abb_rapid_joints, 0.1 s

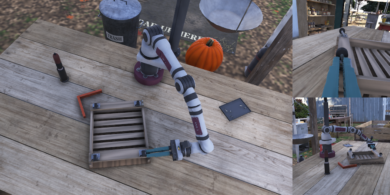R joints -46 89 42 -115 125 -92, 478 163 77, 43 -89 -12, -90 -44 3, 6. Camera 806 200 986, -54 -13 -83, -33 94 7
MoveAbsJ [-45.5,88.8,41.8,-115.5,124.7,-92.1], vmax, fine, tool0;
g_MoveTo 6.1;

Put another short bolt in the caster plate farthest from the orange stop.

MoveAbsJ [-45.5,88.7,42.0,-114.8,124.0,-91.6], vmax, fine, tool0;
g_MoveTo 20.1;
